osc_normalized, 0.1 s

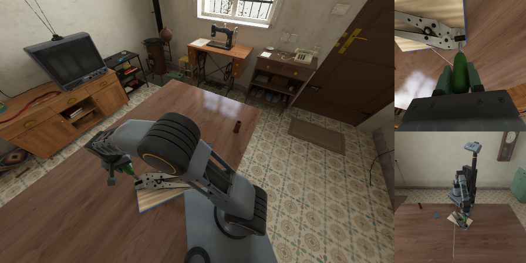R 303 450 209, 0 0 -100, -32 95 0, 31. Base. Camera 15 157 779, 61 -8 -78, -13 -99 0

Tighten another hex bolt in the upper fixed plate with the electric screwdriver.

[0.001, 0.001, -0.014, 0.000, 0.000, 0.000, 1.00, 0.000, 0.000, 0.000]
